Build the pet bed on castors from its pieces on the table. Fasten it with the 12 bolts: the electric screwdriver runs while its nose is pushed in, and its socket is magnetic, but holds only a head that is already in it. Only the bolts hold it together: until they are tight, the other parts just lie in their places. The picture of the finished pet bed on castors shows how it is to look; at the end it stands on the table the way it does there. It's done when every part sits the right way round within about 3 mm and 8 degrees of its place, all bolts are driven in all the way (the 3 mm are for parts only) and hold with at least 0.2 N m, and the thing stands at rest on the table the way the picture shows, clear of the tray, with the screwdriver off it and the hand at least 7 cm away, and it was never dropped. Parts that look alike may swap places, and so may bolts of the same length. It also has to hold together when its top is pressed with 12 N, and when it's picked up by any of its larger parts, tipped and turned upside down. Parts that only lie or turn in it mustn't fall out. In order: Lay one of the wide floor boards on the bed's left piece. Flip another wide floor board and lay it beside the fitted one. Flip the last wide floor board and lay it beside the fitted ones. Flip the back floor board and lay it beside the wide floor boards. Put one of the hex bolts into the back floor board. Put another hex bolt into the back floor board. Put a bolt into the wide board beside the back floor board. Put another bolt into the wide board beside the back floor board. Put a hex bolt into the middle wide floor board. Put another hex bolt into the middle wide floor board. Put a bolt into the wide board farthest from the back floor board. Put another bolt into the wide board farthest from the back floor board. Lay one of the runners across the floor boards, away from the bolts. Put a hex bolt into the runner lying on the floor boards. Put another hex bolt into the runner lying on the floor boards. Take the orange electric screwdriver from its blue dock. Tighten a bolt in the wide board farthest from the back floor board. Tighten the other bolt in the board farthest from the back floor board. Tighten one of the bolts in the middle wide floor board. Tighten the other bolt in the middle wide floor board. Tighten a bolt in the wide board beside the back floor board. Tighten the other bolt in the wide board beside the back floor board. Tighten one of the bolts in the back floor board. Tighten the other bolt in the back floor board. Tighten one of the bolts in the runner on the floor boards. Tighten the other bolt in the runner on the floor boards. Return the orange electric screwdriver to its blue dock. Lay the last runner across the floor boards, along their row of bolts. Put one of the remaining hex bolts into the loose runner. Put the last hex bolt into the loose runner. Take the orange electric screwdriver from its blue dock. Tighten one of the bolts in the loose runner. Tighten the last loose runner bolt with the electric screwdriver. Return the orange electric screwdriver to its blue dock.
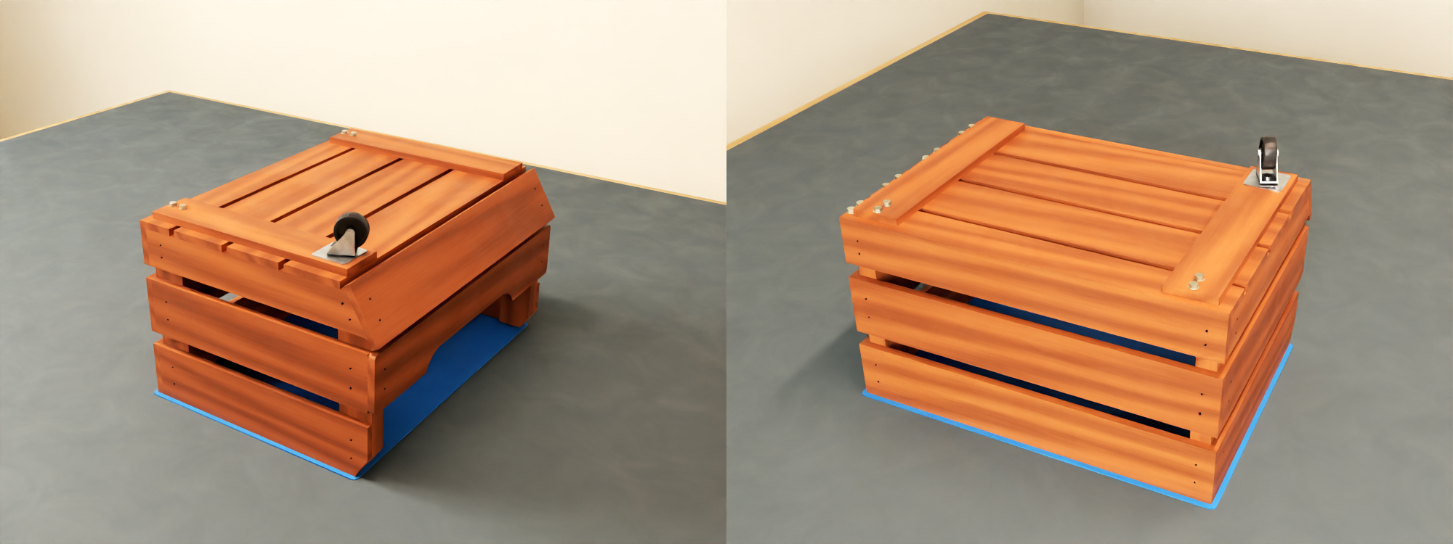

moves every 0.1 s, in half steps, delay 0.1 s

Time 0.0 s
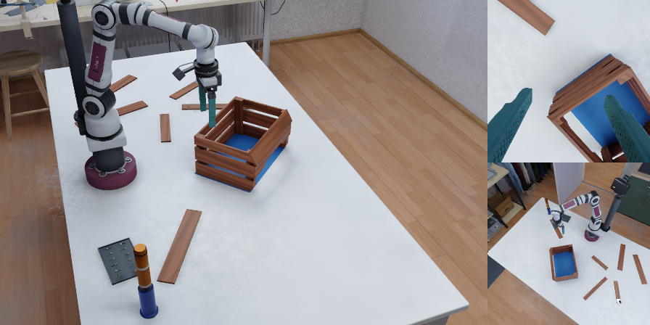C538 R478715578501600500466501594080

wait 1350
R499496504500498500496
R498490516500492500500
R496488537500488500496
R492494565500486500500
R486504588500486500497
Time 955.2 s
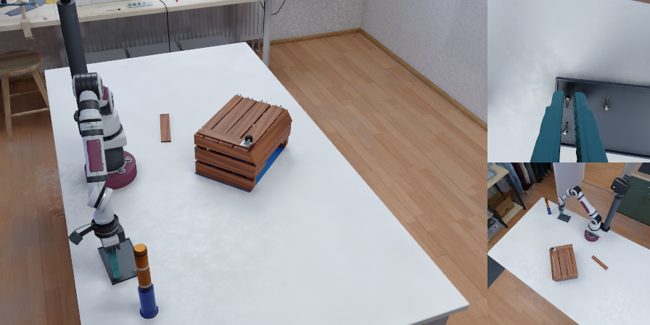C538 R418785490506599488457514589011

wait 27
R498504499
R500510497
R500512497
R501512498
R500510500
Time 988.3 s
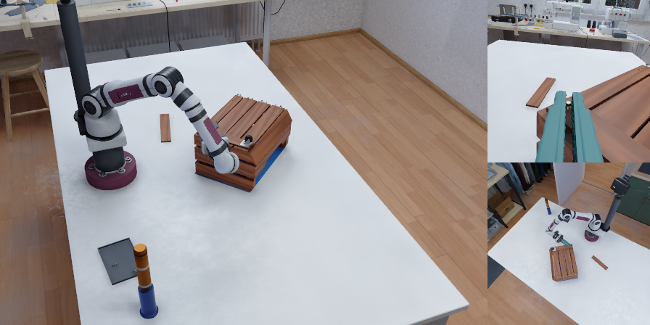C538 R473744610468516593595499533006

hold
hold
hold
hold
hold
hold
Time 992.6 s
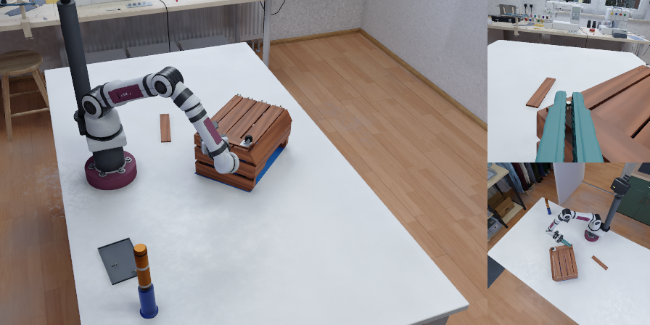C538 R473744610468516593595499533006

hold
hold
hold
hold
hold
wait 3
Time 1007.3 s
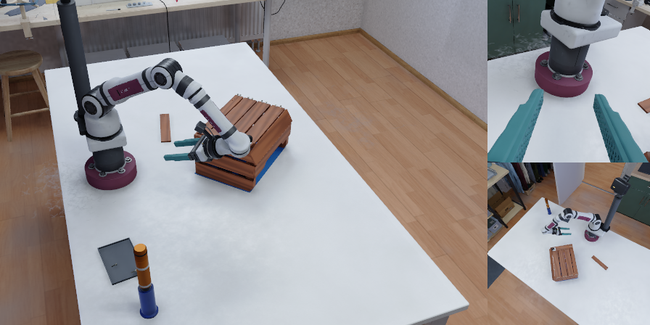C538 R448745576416540536535488593056

R482510404494458495500
R483506399494458495500
R486504396495458496500
R488502390495458496500
R490502387494458498500
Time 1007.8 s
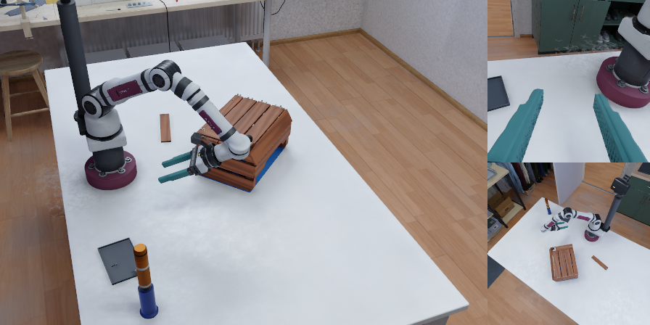C538 R444747551411545504501491600056

R494500385494458498500
R497498382494458498500
R500494382496456499500
R500490385496456499500
R503490384496456499500
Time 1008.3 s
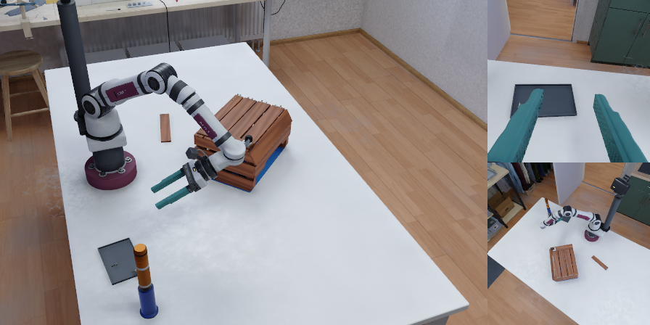C538 R443746522416546472466495594056

R508490384496458499500
R513490385496458499500
R513490388497458498500
R512490389497456498500
R512490392497456498500
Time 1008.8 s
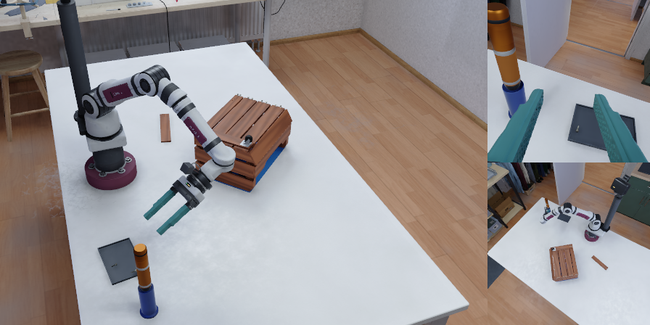C538 R445744493431546444436498577056

R512492405500458497500
R511496416501462496500
R508496435500470497500
R507496457500480497500
R505498478500488497500
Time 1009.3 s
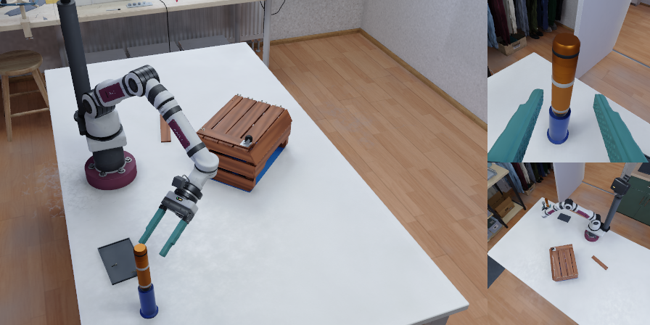C538 R448742471452547426416499554056

hold
hold
R500500500
hold
hold
hold
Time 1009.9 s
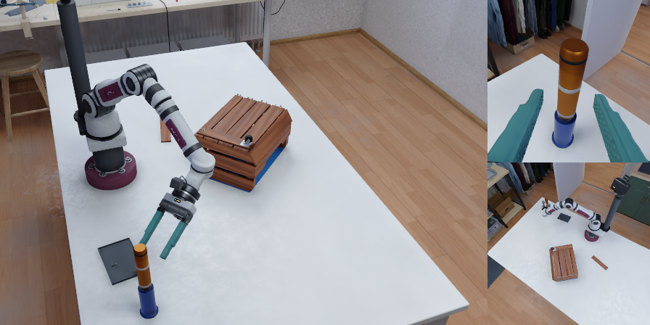C538 R448742470455548425414500551056

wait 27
R497504495
R490508484
R483516473
R477522464
R474524462
R474524462
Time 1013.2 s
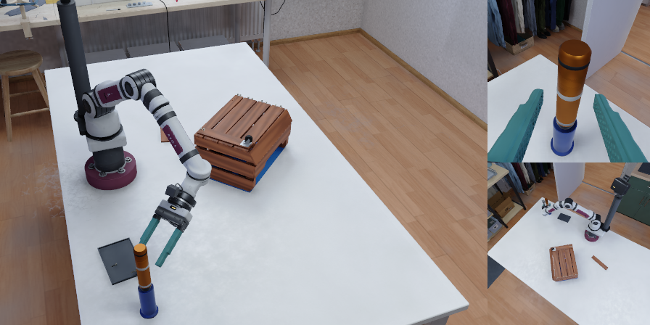C538 R445745465455548425414500552056

R478522467
R482516475
R490508487
hold
R498500499
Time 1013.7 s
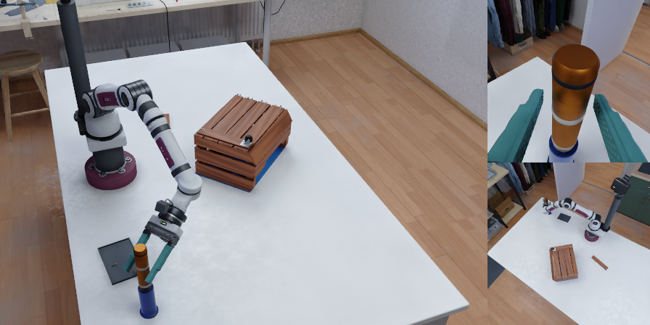C538 R440750457455548425414500552056

R500500500500500500460
R500500500500500500460
R500500500500500500460
R500500500500500500460
hold
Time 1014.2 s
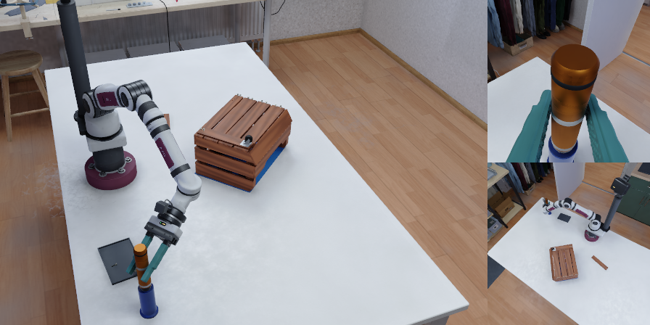C538 R440750457455548425414500552031

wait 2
R500494500
R500482500
R500464500
R499448502
R499434502
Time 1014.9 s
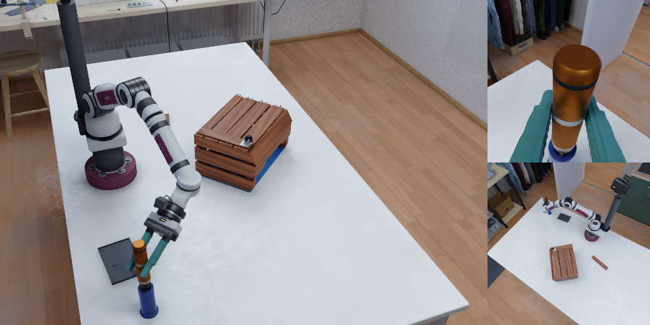C538 R440745457455548425414500551031

R500426500
R500422500
R500426500
R500440500
R501456498
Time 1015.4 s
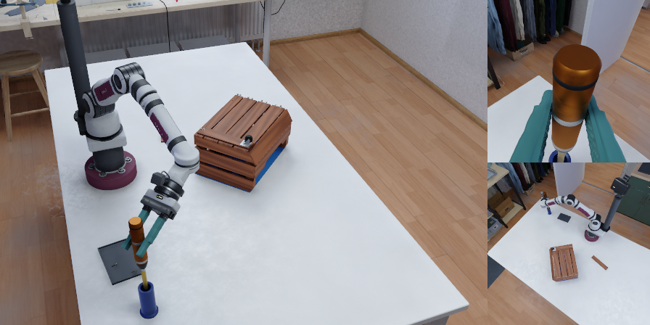C538 R440727458455548425414500551031

R501476498
hold
R500496500
hold
hold
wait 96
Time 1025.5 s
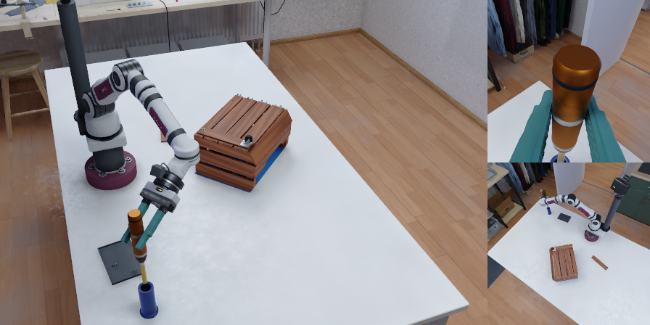C538 R440723457455548425414500551031

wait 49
R502498501500498500500
R506490502500492500500
R512482510500486500500
R532474531500478500500
R553468552500474500500
R568468569502474501500
